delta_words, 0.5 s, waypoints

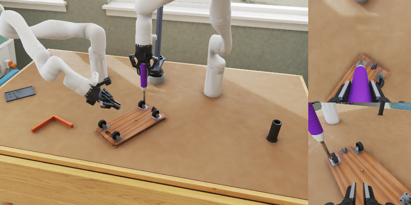R -174 756 1058, 76 64 10, 13 0 -99, 12. L -46 655 1189, -2 100 -1, 98 2 -22, 36. Camera 868, 0 57 82, 100 0 0

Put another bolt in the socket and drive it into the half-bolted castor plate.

R right 0 L away 2 close 9
